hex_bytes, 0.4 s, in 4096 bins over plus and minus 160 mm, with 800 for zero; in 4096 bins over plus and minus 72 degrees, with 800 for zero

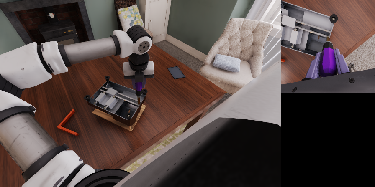R -8 403 411, -1 99 16, 100 0 7, 29. Base. Head -35 48. Camera 694, 0 74 67, 100 0 0

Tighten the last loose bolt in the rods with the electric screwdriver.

7F9801819800800800D85800800800800800
